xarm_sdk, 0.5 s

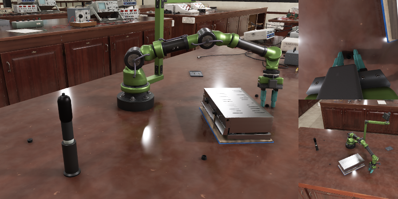R 484 347 14, 8 -15 -99, -86 -50 0, 34. Camera 789 -906 479, -58 74 -35, 79 62 0
arm.set_servo_cartesian([484.4, 346.9, 14.5, 179.9, -9.9, -59.7])
arm.set_gripper_position(307)

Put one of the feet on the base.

arm.set_servo_cartesian([484.4, 346.9, 14.9, 179.9, -9.9, -59.7])
arm.set_gripper_position(226)
